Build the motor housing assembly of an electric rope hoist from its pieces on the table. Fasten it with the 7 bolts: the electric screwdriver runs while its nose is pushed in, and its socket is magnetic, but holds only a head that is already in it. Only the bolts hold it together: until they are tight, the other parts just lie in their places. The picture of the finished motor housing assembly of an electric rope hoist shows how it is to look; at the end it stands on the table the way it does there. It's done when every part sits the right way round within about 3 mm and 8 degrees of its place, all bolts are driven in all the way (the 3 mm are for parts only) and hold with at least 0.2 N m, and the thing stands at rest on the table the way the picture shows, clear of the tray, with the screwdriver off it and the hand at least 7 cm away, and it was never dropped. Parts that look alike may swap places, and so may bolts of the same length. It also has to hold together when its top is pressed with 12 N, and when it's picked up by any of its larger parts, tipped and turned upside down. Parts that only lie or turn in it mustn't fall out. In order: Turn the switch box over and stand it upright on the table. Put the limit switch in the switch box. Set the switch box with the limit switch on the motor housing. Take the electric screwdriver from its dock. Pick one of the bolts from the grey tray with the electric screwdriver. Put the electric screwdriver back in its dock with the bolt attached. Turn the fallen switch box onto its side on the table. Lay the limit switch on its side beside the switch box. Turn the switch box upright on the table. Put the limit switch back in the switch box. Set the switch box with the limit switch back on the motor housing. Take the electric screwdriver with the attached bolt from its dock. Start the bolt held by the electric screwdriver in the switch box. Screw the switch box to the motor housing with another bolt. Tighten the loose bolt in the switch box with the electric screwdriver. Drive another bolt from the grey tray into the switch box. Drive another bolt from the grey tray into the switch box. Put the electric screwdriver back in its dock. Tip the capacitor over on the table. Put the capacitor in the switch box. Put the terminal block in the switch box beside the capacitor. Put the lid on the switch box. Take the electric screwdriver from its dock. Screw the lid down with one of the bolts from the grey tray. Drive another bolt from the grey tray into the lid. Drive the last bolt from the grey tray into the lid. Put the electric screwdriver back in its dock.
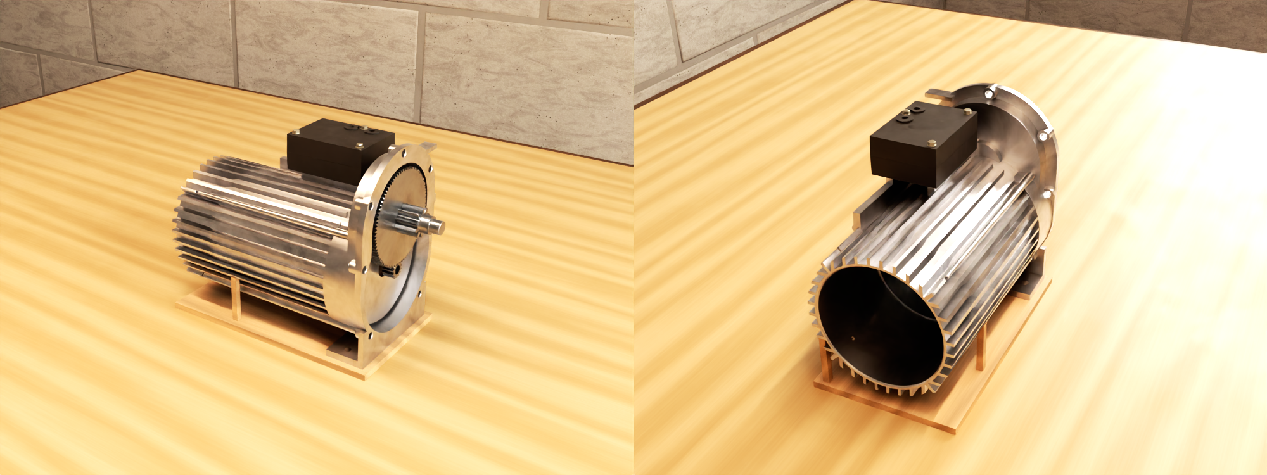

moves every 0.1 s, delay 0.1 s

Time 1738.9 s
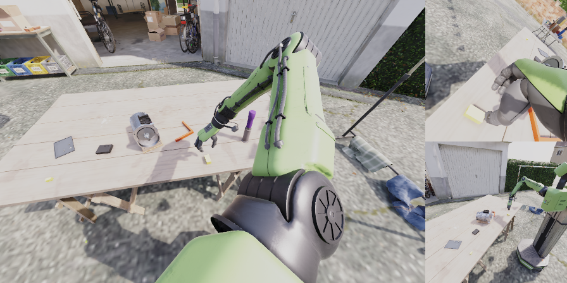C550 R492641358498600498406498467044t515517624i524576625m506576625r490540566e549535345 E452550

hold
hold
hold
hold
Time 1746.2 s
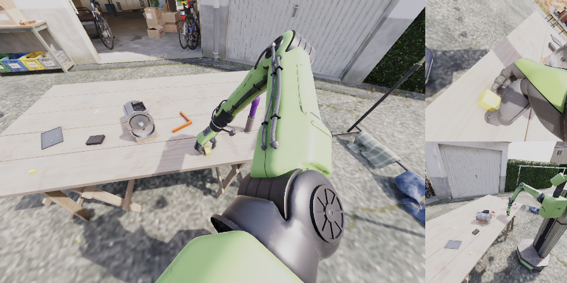C550 R492645358505600505405506469044t515517624i524576625m506576625r490540566e545535346 E452550

R500500500
hold
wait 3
R499500499
hold
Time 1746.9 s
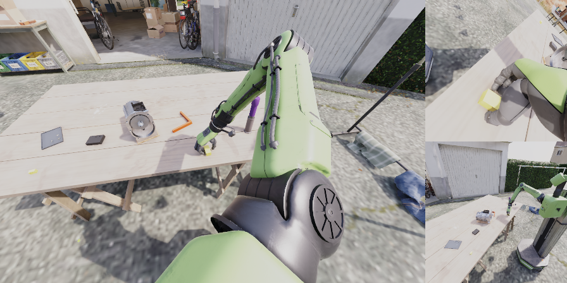C550 R493646357505600506405507469044t515517624i524576625m506576625r490540566e544535346 E452550

hold
hold
hold
hold
hold
R500500500
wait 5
Rt500501500i500499500m500499500
Rt500505500i500495500m500495500
Rt500505500
Rt500505500i500495500m500495500
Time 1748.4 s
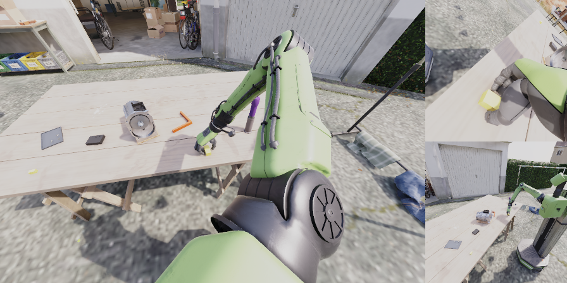C550 R492646357505600506405507469041t515519624i524574625m506575625r490540566e545535346 E452550

Rt500504500i500496500m500496500
Rt500501500i500499500m500499500
Rt500505499i500497499m500498499r500500498
Rt500507498i500496499m500496499r500500497
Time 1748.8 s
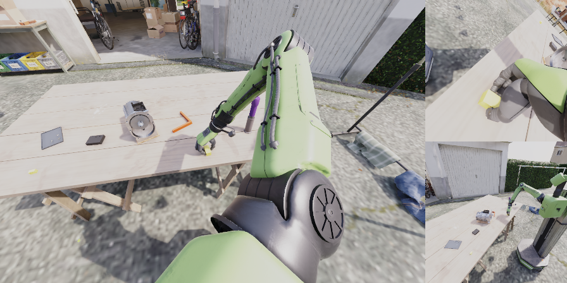C550 R492646357505600506405507469030t515524624i524569625m506569625r490540566e545535346 E452550

Rr500500497
Rt500504499r500500497
Ri499498500r500500497
Rr500500497
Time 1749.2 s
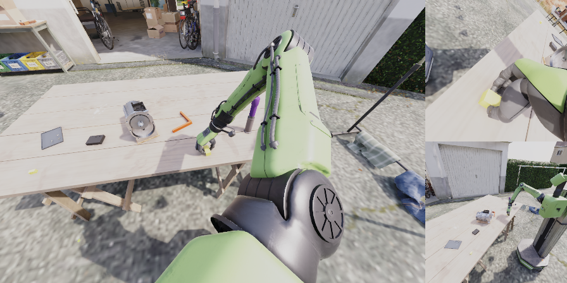C550 R492646357505600506405507469024t515528623i524567625m506567625r490540562e545535346 E452550

Rt501504500i500497500m500498500r500500497
hold
Rr500501498
Rt500502500i500499500r500502499
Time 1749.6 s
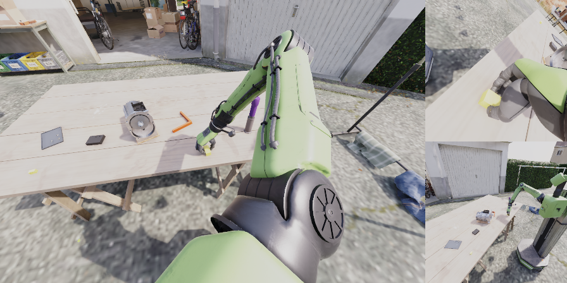C550 R492646357505600506405507469023t515528624i524566625m506566625r490540559e545535346 E452550

R500500500t500503500i499498500r500501501
Rt500506498i499497499m500498499r500501501
Rr500501500
Rt500507498i500496499m500496499r500501499
